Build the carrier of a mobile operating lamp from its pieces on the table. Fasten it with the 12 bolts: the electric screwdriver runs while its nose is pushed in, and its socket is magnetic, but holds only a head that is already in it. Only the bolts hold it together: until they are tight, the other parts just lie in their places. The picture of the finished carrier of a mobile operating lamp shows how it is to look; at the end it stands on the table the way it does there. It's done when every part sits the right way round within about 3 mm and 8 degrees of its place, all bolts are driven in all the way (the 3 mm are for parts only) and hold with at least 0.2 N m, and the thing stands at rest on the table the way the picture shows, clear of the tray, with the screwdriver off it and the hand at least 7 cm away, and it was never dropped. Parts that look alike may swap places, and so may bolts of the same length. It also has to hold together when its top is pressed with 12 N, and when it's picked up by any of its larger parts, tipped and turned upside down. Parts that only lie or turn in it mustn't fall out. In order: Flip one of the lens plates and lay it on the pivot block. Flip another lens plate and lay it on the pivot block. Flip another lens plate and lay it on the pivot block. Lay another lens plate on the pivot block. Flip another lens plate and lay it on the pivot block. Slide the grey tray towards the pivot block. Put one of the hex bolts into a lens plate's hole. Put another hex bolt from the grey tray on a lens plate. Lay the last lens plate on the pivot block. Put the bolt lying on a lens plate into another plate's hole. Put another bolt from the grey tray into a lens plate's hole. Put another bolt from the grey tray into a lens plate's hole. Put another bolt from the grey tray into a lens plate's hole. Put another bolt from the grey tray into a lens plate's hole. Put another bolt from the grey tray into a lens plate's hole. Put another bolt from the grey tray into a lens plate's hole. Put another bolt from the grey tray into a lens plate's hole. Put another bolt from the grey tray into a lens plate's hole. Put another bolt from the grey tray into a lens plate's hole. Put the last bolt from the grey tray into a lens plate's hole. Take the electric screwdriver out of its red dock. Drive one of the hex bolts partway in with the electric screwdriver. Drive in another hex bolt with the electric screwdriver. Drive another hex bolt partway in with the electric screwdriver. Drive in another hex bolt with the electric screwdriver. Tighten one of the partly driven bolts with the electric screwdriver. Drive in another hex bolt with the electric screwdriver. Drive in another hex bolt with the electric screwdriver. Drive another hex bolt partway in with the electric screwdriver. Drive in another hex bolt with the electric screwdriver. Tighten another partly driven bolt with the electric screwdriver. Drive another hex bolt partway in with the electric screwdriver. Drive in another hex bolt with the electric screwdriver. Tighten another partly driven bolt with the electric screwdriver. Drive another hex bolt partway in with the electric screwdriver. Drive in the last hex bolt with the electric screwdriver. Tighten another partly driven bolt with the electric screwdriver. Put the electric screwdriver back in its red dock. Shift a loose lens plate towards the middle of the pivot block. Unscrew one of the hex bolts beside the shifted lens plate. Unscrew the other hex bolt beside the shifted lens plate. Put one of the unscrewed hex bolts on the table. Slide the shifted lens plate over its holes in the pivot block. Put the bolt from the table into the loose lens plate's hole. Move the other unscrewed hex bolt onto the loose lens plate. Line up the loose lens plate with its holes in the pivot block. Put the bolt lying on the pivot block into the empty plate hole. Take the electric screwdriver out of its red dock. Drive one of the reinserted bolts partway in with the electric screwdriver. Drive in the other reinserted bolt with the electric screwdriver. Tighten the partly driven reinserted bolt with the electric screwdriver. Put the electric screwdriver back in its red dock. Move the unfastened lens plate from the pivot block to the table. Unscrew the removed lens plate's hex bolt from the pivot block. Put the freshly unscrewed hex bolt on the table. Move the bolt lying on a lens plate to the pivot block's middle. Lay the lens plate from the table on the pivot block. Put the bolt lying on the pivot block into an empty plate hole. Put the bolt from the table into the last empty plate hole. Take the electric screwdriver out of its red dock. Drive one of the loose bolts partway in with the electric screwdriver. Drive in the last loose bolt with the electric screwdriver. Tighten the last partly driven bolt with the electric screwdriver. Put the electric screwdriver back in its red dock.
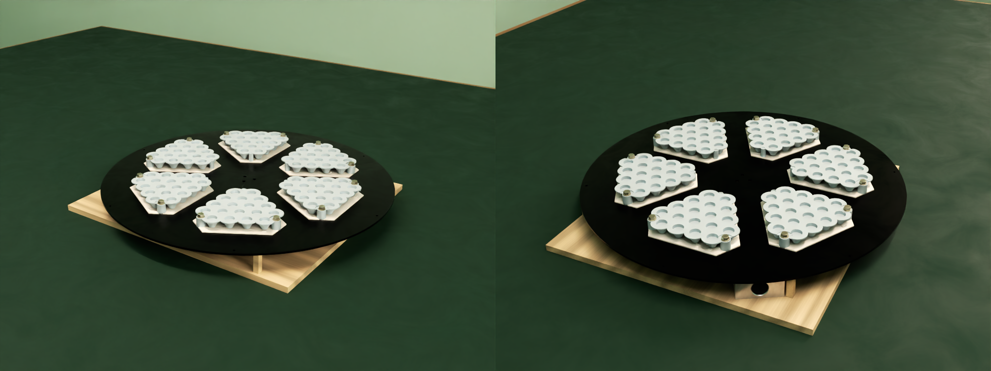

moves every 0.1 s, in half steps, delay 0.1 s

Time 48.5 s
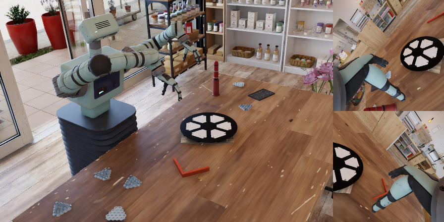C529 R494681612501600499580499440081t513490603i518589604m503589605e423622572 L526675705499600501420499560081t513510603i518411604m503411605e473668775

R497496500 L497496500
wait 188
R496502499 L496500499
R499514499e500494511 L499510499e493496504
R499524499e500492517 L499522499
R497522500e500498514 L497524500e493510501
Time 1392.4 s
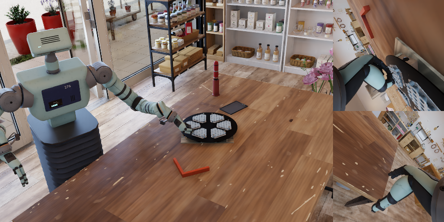C529 R336717522502600499568498427081t513489603i518587605m503589605e248683557 L519741626580550532472485595000t515466590i516455591m506463557e441733696

L501504501491496511500
L503502503493496507500
L500500503496498504500
L499498501
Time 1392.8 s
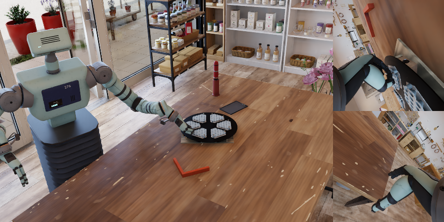C529 R336717522502600499568498427081t513489603i518587605m503589605e248683557 L519742626576557531470488595000t515466590i516455591m506463557e441733695

hold
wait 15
L501498501
L503500500
hold
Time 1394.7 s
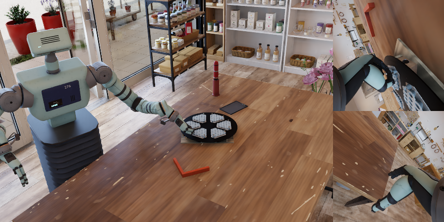C529 R336717522502600499568498427081t513489603i518587605m503589605e248683557 L519742626576558531470488595000t515466590i516455591m506463557e441733695

L503498503
L503498503
L501498501
L501498501
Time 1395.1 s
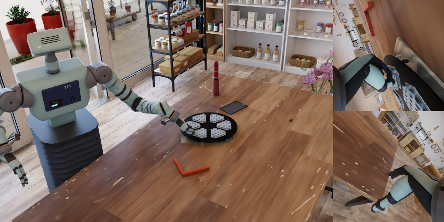C529 R336717522502600499568498427081t513489603i518587605m503589605e248683557 L520743626576558531470488595000t515465590i516455591m506463557e442732695

L500498503
hold
Lt499499500
hold
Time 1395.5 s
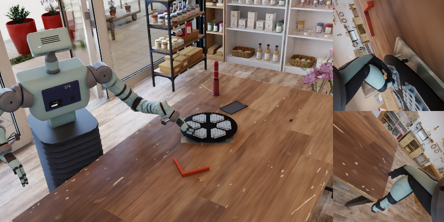C529 R336717522502600499568498427081t513489603i518587605m503589605e248683557 L520743627576558531470488595000t515465589i516455591m506463557e442732695

hold
Lt500499500
hold
hold
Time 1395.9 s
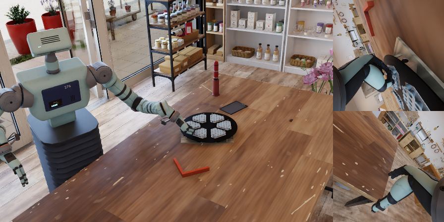C529 R336717522502600499568498427081t513489603i518587605m503589605e248683557 L520743627576558531470488595000t515465590i516455591m506463557e442732695

hold
hold
hold
hold
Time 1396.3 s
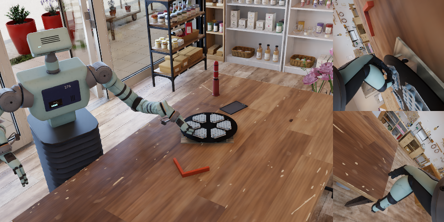C529 R336717522502600499568498427081t513489603i518587605m503589605e248683557 L520743627576558531470488595000t515465590i516455591m506463557e442732695

hold
hold
hold
hold
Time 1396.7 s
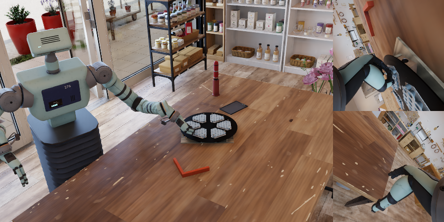C529 R336717522502600499568498427081t513489603i518587605m503589605e248683557 L520743627576558531470488595000t515465590i516455591m506463557e442732695

hold
hold
hold
hold
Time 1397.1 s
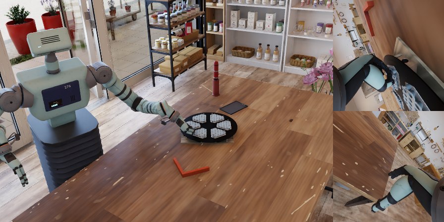C529 R336717522502600499568498427081t513489603i518587605m503589605e248683557 L520743627576558531470488595000t515465590i516455591m506463557e442732695

hold
hold
hold
Li500501500
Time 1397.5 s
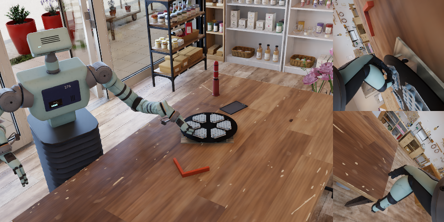C529 R336717522502600499568498427081t513489603i518587605m503589605e248683557 L520743627576558531470488595000t515465590i516455591m506463557e442732695

hold
Lt501499499
Lt501498499
hold
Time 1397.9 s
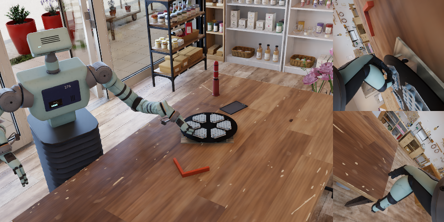C529 R336717522502600499568498427081t513489603i518587605m503589605e248683557 L520743627576558531470488595000t515465590i516455591m506463557e442732695

hold
hold
hold
Li500502499
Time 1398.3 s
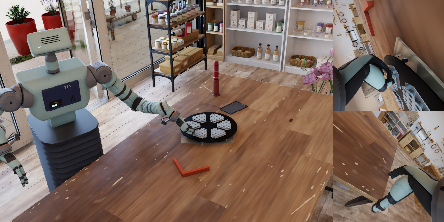C529 R336717522502600499568498427081t513489603i518587605m503589605e248683557 L520743627576558531470488595000t515465590i516455592m506463557e442732695

hold
hold
hold
hold
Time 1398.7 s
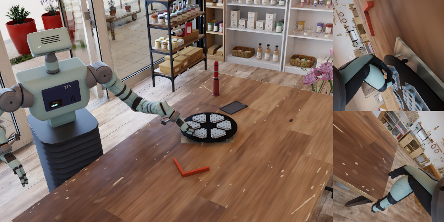C529 R336717522502600499568498427081t513489603i518587605m503589605e248683557 L520743627576558531470488595000t515465590i516455591m506463557e442732695

hold
hold
hold
hold
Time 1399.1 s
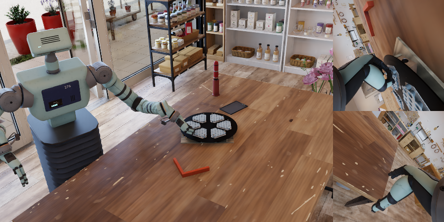C529 R336717522502600499568498427081t513489603i518587605m503589605e248683557 L520743627576558531470488595000t515465590i516456591m506463557e442732695

hold
hold
hold
hold
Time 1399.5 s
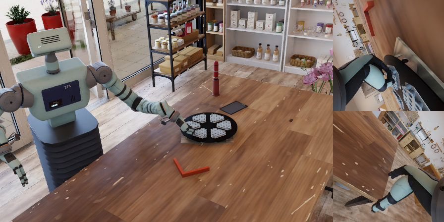C529 R336717522502600499568498427081t513489603i518587605m503589605e248683557 L520743627576558531470488595000t515465590i516456591m506463557e442732695

hold
hold
hold
hold
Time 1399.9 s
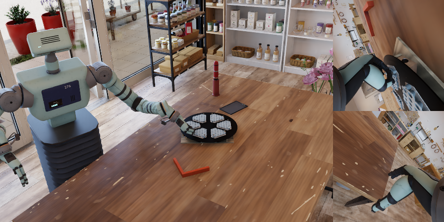C529 R336717522502600499568498427081t513489603i518587605m503589605e248683557 L520743627576558531470488595000t515465590i516456591m506463557e442732695

hold
hold
hold
hold
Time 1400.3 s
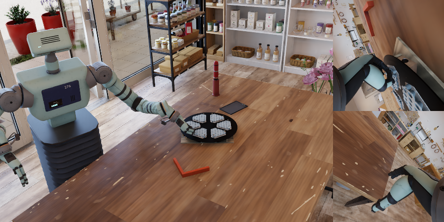C529 R336717522502600499568498427081t513489603i518587605m503589605e248683557 L520743627576558531470488595000t515465590i516456591m506463557e442732695

hold
hold
hold
hold
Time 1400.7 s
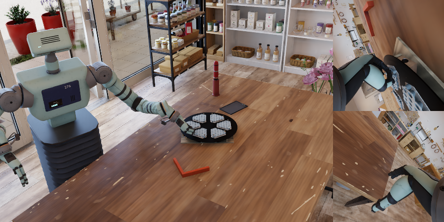C529 R336717522502600499568498427081t513489603i518587605m503589605e248683557 L520743627576558531470488595000t515465590i516456591m506463557e442732695

hold
hold
hold
hold
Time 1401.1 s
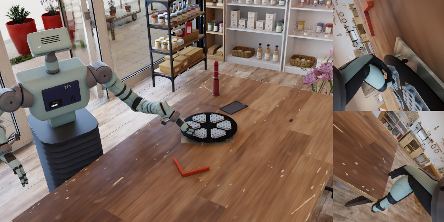C529 R336717522502600499568498427081t513489603i518587605m503589605e248683557 L520743627576558531470488595000t515465590i516456591m506463557e442732695

hold
hold
hold
hold
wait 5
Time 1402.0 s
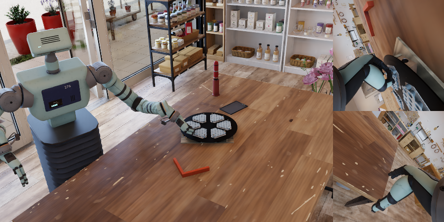C529 R336717522502600499568498427081t513489603i518587605m503589605e248683557 L520743627576558531470488595000t515465590i516455592m506463557e442732695

Lt500499500
hold
hold
hold
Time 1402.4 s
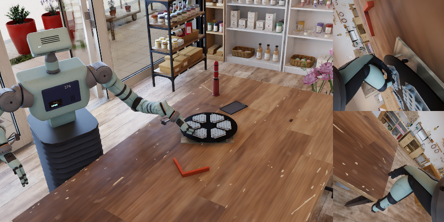C529 R336717522502600499568498427081t513489603i518587605m503589605e248683557 L520743627576558531470488595000t515465590i516456591m506463557e442732695

hold
hold
Lt500499499
hold
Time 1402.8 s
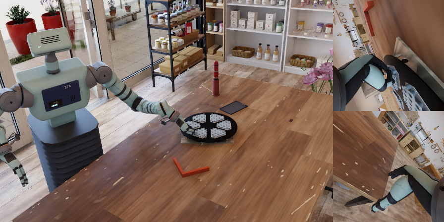C529 R336717522502600499568498427081t513489603i518587605m503589605e248683557 L520743627576558531470488595000t515465590i516456591m506463557e442732695

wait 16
L497498500500500497500
L496498501499500496500
L497498503499500496500
L496498501
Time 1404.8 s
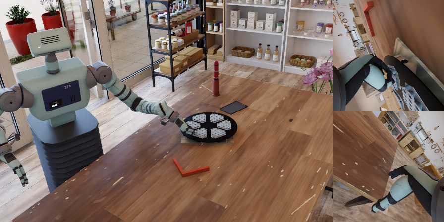C529 R336717522502600499568498427081t513489603i518587605m503589605e248683557 L520743627577556531470489595000t515465590i516456591m506463557e441733696

L496496501500500497500
L499496501
hold
hold
hold
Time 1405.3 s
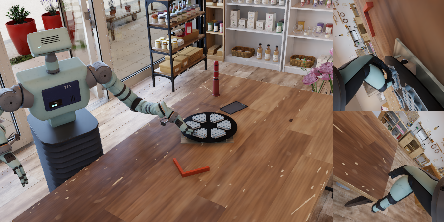C529 R336717522502600499568498427081t513489603i518587605m503589605e248683557 L519743626578555531470490595000t515464590i516456591m506463557e440733696

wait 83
Lt500497499i500502499
L499496501t501491495i502508495
L499492501t502484489i503514490m500500499
L499486501t504480485i505518486m500500498
L500482500i504518486
L500478500500502503500t502487490i503512490m499500500
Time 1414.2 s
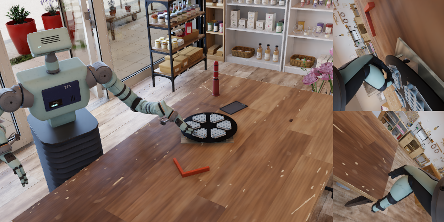C529 R336717522502600499568498427081t513489603i518587605m503589605e248683557 L519740626578555531470490595000t515463590i516457591m506463556e441733695

L499476501500502506500t500501497i500499497m500501504
L501478501496502513500t499513500i498488500m500500505
L504480501493504521500t499515501i498486501m500499504
L507484501493506527500m500500504
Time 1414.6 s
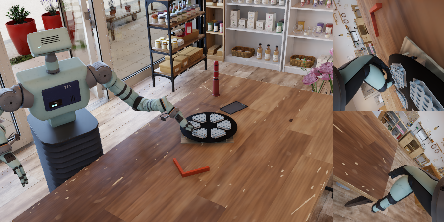C529 R336717522502600499568498427081t513489603i518587605m503589605e248683557 L520736626573563527473489596003t515472590i515449591m505463560e445730695

L507486501493506532500
L506486503491506534500t500502500
L506490503491506534500
L506488500491506534500
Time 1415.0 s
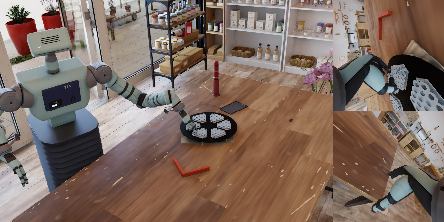C529 R336717522502600499568498427081t513489603i518587605m503589605e248683557 L521735626556581520481489598012t514478591i514443592m505464563e451725694

L507488501491508534500
L507492501493508535500
L507496501493506535500e527476479
L506500500494506534500
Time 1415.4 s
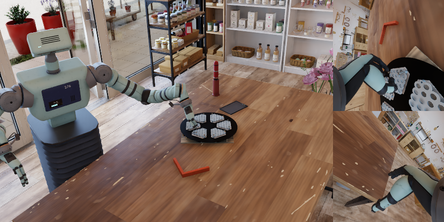C529 R336717522502600499568498427081t513489603i518587605m503589605e248683557 L522735626533594512489491599012t514478590i514443592m505464563e458719691

L507502499497506534500
L507504499497506534500
L508504500497506534500
L508506500497508534500
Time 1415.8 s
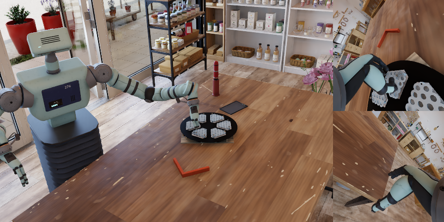C529 R336717522502600499568498427081t513489603i518587605m503589605e248683557 L524737625507599508496492600012t514478590i514443592m505464563e464712685

L507506501497508534500
L504506501498506533500
L504506501498504530500
L504504501498504524500
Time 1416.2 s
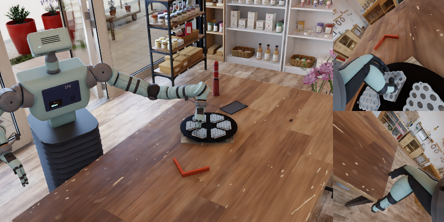C529 R336717522502600499568498427081t513489603i518587605m503589605e248683557 L525739625482598506503494600012t514478590i514443592m505464563e469704676

L501500501498502516500
hold
hold
hold
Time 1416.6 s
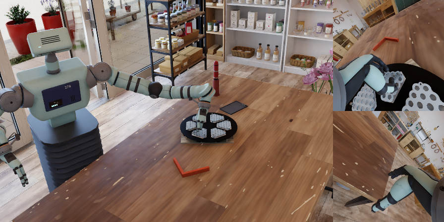C529 R336717522502600499568498427081t513489603i518587605m503589605e248683557 L525740625475597506504495600012t514478590i514443592m505464563e471701673

hold
hold
L497498500500502500500
hold
L499496501500500500500
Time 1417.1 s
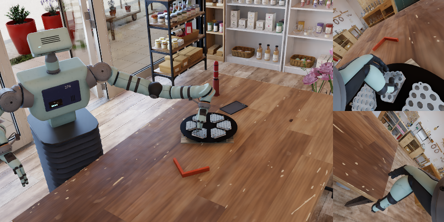C529 R336717522502600499568498427081t513489603i518587605m503589605e248683557 L525740625475597506505495600012t514478590i514443592m505464563e471701672

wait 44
Lt500496500i500505500
L496498501t500498499i500502499
L494500503500498500500t501496498i501504498m500500498
L491504503t501494498i501505498m500500497
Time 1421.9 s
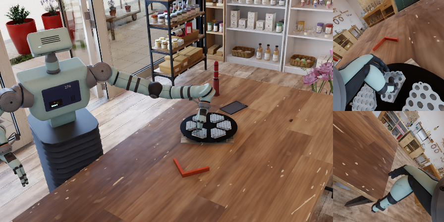C529 R336717522502600499568498427081t513489603i518587605m503589605e248683557 L525740625475597506505495600008t514476590i515446591m505464563e471701673

L490506501500498500500
L490504501500498500500m500500497
L490504504500496500500t500497499i500503499m500500497
L493504504
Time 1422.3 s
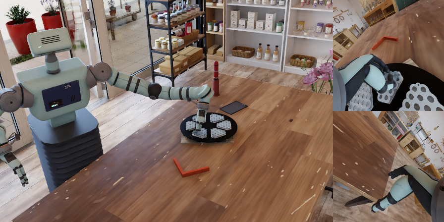C529 R336717522502600499568498427081t513489603i518587605m503589605e248683557 L523742625475597506503495600001t515470588i515450590m505464559e469704675

L494506503t499503502i499498502m500500502
L494508500
L494508500i499497502
L497508503t500502501m500500502
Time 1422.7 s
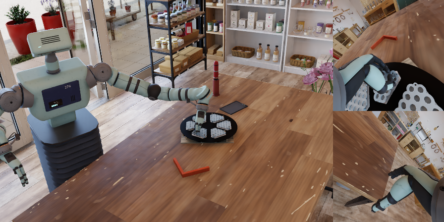C529 R336717522502600499568498427081t513489603i518587605m503589605e248683557 L522744625475597506502495600003t515472590i515449591m506464560e469706675

L500508503m500500502
L499506501
L497496503
L499496501i500499501
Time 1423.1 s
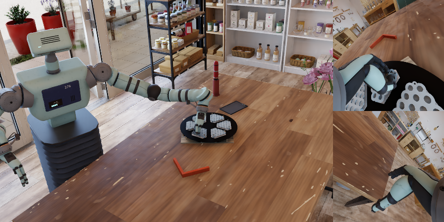C529 R336717522502600499568498427081t513489603i518587605m503589605e248683557 L522745626475597505502495600004t515473590i515449591m506464562e469706675

hold
hold
hold
hold
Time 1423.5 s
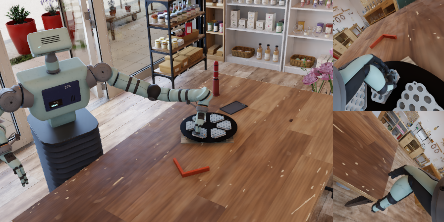C529 R336717522502600499568498427081t513489603i518587605m503589605e248683557 L523745626475597505502495600004t515473590i515449591m506464562e469706675

hold
L497500500
L497502500
Lt500497499i500502499
Lt500495498i500504498m500500498
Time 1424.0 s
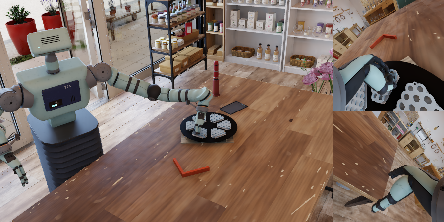C529 R336717522502600499568498427081t513489603i518587605m503589605e248683557 L523745625475597505502495600004t515473590i515449591m506464562e469706675

Lt501494498i501505498m500500497
hold
Lt500497499i500503500m500500497
Lt500497499i500502500m500500497
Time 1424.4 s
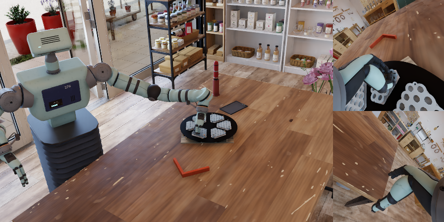C529 R336717522502600499568498427081t513489603i518587605m503589605e248683557 L523746625475597506502495600000t515467588i516454589m506464559e469706675

Li500502500
Lt500497500i500502500m500500497
Li500503500
Lt500497499m500500498
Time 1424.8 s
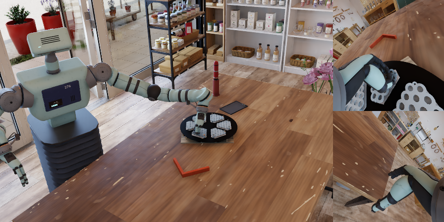C529 R336717522502600499568498427081t513489603i518587605m503589605e248683557 L523746625475597506502495600000t515466589i516455590m506464556e469706675

Lt500496499i500504499m500499498
hold
Li501504498
Lt501496498m500499499
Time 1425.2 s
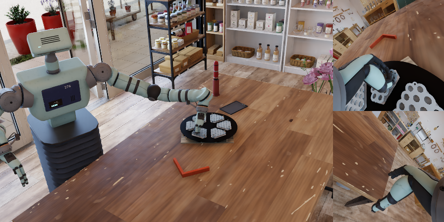C529 R336717522502600499568498427081t513489603i518587605m503589605e248683557 L522746625475597505502495600000t515466589i516455590m506463553e469706675

hold
hold
hold
hold
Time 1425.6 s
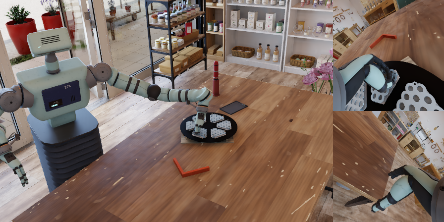C529 R336717522502600499568498427081t513489603i518587605m503589605e248683557 L523746625475597505502495600000t515466589i516455590m506462553e469706675

hold
hold
Li500503499
Lt500496499i500503499
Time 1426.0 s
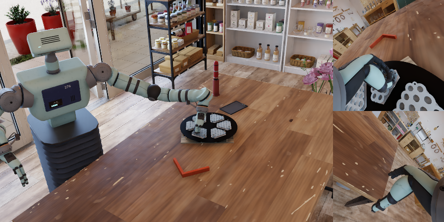C529 R336717522502600499568498427081t513489603i518587605m503589605e248683557 L523746625475597506502495600000t516465589i517456589m506462553e469706675

hold
hold
Lt500498499i500501500
Lm500501502
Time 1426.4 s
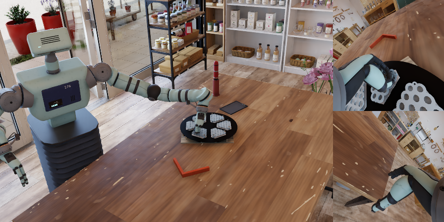C529 R336717522502600499568498427081t513489603i518587605m503589605e248683557 L522746625475597506502495600000t515465589i516456590m506462553e469706675

hold
Lm500501503
hold
hold
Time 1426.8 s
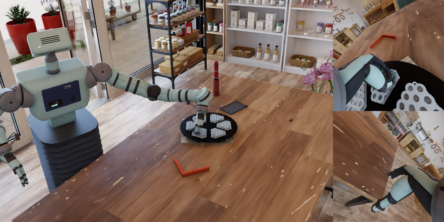C529 R336717522502600499568498427081t513489603i518587605m503589605e248683557 L522746625475597506502495600000t515465589i516456590m506463556e469706675

hold
hold
hold
hold
hold
